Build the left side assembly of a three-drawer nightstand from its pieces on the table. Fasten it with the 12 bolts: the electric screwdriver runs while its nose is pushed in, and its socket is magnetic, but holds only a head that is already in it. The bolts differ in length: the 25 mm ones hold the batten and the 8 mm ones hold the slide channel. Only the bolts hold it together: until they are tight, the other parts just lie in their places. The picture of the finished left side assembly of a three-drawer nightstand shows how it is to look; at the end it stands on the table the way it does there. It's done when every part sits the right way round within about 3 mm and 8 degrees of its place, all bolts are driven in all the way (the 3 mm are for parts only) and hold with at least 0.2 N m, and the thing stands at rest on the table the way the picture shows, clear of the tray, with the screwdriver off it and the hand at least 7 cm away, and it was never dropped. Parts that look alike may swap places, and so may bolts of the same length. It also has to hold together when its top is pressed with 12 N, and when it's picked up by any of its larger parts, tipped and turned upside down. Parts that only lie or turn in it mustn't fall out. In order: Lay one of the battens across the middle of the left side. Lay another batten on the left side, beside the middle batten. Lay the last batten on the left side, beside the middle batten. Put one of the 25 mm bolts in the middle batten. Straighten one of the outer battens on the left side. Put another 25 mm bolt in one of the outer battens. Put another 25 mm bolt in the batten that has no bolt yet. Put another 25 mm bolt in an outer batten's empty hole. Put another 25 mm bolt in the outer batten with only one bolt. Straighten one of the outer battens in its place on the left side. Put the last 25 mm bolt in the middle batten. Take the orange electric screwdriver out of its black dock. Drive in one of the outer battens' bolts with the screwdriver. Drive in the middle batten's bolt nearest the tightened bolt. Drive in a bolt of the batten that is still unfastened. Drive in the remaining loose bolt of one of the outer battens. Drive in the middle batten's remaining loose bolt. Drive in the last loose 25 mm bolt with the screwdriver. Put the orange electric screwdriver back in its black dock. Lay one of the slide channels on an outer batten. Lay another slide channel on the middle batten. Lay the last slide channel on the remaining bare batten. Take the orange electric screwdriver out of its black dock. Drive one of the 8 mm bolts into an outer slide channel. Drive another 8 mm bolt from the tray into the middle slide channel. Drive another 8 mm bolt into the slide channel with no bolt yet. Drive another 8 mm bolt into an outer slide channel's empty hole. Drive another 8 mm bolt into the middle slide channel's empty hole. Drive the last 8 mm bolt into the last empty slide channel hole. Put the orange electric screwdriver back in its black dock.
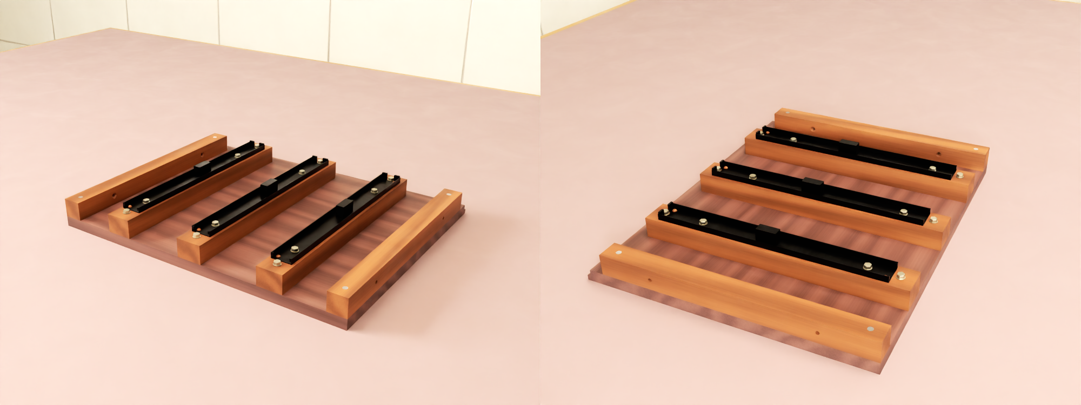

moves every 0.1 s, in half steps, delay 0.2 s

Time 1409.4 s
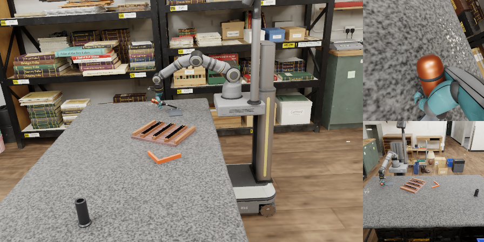C522 R449676778523587456474549584000t513533602i517539604m503535601e517590755

R478490537
R490494519492502501500
hold
hold
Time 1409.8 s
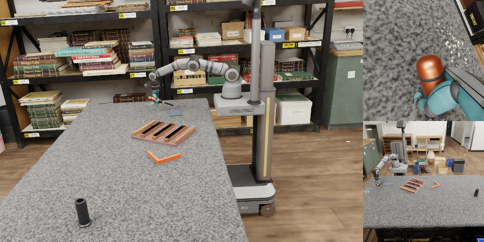C522 R443674786523581446477559578000t513533602i517539604m503535601e513599767

hold
hold
R500498500
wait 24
Ri498481489
hold
hold
hold
hold
hold
hold
hold
hold
hold
hold
hold
Rt504518493
hold
hold
hold
Rt504519492
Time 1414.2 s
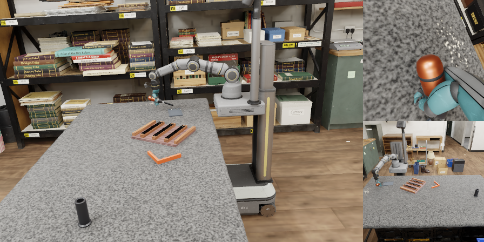C522 R443674786522580445477559577000t513533602i517539604m503535601e513601768

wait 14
R498498498
R493502495
R487506489
R482510484
R477512478
R475514477
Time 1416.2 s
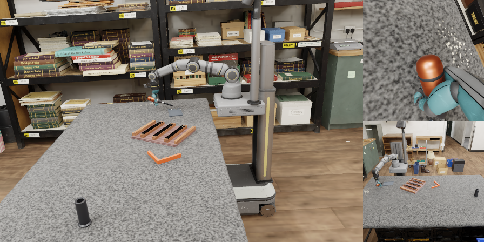C522 R442675785522580445477559577000t513533602i517539604m503535601e513602768

R475514477
R480516480
R486514485
R493514491
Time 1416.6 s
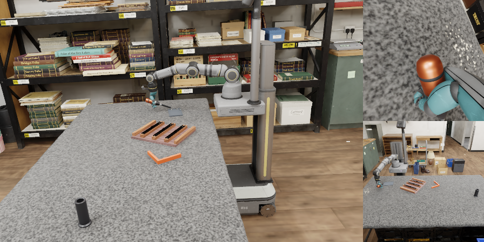C522 R438677781522580445477559577000t513533602i517539604m503535601e511610768

R498510496
R500506500
hold
hold
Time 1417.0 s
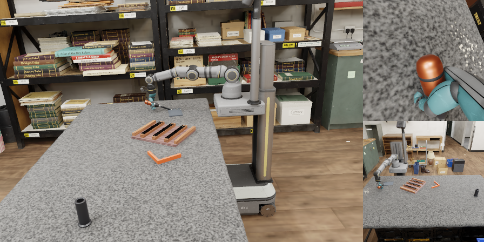C522 R436680780522580445477559577000t513533602i517539604m503535601e511616769

R500498500
hold
hold
Rt504518493
hold
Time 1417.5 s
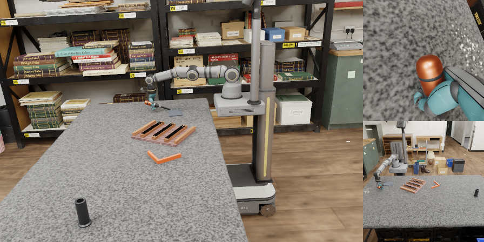C522 R436680780522580445477559577000t513533602i517539604m503535601e511616769

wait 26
R502498502
R504498502
R506496501
R510496501
R510496501
R512498501
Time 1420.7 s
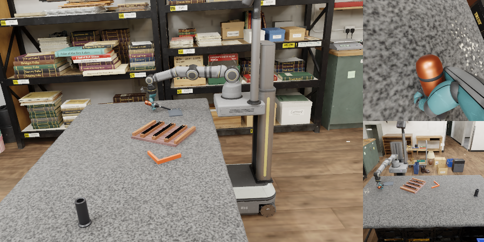C522 R437680780522580445477559577000t513532602i517539604m503535601e511614768

R510496501
R512496499
R512496499
R512498499
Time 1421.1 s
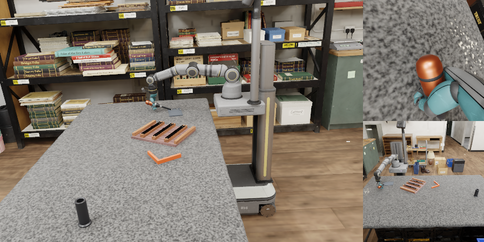C522 R438680780522580445477559577000t513532602i517539604m503535601e511609767

R512498499
R512498499
R512498499
R512498501
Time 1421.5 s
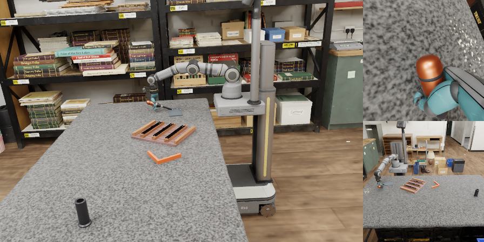C522 R440680779522580445477559577000t513532602i517539604m503535601e511605766

R512498501
R512498501
R512496501
hold
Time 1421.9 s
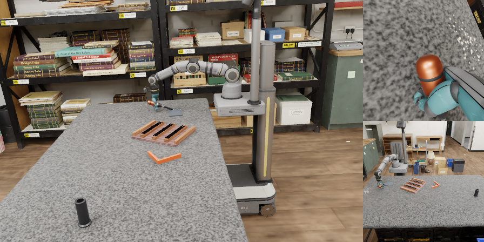C522 R442680779522580445477559577000t513532602i517539604m503535601e512602765

R508498501
hold
hold
hold
